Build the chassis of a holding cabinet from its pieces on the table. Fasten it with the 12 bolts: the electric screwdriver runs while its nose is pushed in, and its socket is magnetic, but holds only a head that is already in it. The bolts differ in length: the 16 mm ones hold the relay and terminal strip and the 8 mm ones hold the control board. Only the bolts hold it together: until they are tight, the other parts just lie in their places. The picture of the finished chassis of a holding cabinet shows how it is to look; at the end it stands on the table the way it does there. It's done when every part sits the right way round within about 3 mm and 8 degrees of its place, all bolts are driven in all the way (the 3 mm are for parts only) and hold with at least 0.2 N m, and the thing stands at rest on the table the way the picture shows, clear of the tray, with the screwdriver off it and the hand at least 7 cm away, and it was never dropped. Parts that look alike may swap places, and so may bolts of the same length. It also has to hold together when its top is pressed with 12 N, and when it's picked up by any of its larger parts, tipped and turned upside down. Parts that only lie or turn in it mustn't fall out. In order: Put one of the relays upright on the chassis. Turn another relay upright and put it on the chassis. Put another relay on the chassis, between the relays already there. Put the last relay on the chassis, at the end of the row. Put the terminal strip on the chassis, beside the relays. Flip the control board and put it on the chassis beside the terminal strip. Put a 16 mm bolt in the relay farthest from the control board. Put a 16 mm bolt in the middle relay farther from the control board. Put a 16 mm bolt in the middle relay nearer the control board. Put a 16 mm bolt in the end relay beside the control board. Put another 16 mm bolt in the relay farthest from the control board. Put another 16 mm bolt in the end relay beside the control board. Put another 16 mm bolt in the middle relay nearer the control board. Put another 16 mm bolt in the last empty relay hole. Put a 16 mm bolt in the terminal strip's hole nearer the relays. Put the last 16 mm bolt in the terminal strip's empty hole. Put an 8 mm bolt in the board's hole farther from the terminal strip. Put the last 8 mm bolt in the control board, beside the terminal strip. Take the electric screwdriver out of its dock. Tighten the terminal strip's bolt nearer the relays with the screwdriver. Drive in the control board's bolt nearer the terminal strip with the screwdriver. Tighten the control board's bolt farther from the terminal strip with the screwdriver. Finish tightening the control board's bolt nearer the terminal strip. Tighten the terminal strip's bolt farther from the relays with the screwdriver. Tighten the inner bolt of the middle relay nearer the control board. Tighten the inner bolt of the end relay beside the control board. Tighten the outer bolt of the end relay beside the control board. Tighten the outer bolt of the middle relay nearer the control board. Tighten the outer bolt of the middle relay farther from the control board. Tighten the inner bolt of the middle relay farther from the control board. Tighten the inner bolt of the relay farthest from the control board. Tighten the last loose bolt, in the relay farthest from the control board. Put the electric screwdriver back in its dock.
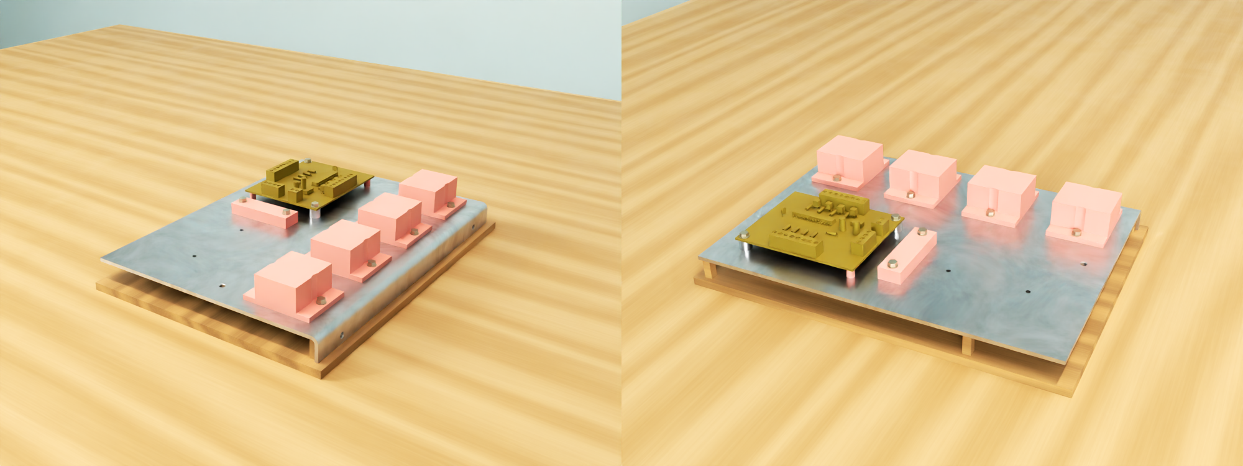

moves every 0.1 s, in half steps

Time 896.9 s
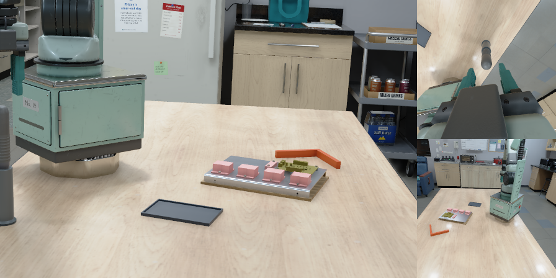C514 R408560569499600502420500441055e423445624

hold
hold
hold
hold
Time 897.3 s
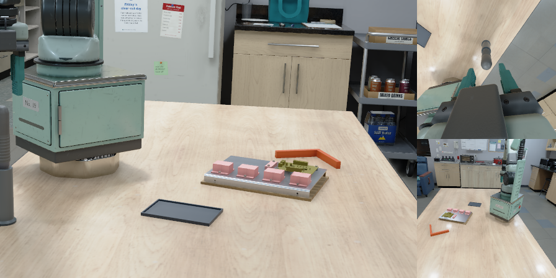C514 R408561569499600502420500441055e423445624

hold
hold
hold
hold
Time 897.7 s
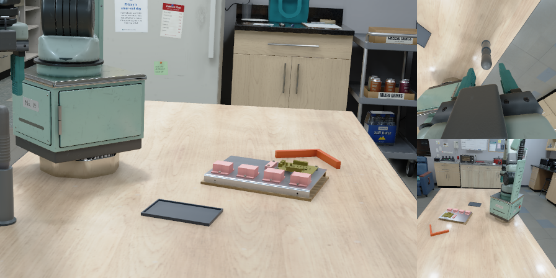C514 R408561569499600502420500441055e423445624

done
